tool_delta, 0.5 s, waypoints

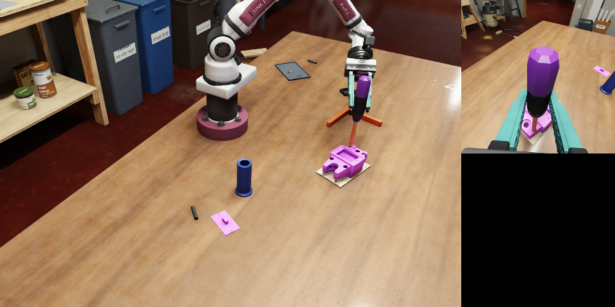R 352 578 977, -13 50 -86, -99 1 15, 32. Camera 1528, 0 61 79, 100 0 0

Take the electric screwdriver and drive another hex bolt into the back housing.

R496501502500500500468
